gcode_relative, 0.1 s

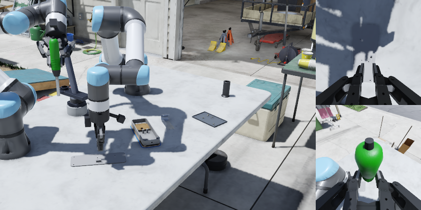R 284 -340 402, 56 -57 -60, -71 -70 1, 31. L 407 -269 80, -2 0 -100, 75 -66 -2, 20. Camera 1243 -1134 758, -51 76 -40, 83 56 2

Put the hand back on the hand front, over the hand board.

T1 G91 G1 X0.0 Y0.0 Z0.0 A0.0 B0.0 C0.0 S21.7
T2 G91 G1 X0.0 Y-2.1 Z-1.0 A0.2 B0.0 C-0.8 S20.0
